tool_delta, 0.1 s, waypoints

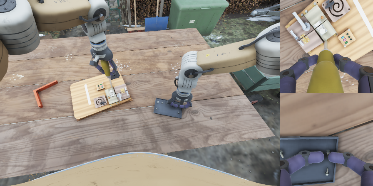R 213 591 287, 12 99 -3, 97 -12 -22, 6, tips 0 -12 128, 0 11 129. L -163 440 406, -3 100 -2, -98 -2 18, 22, tips 0 19 145, 0 -20 146. Base. Head 0 57. Camera 592, 0 84 54, 100 0 0

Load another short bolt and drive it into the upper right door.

R500500501500501499495t500503500i500498499 L500500500501500501486t500471485i500543474 B500499500 E497500
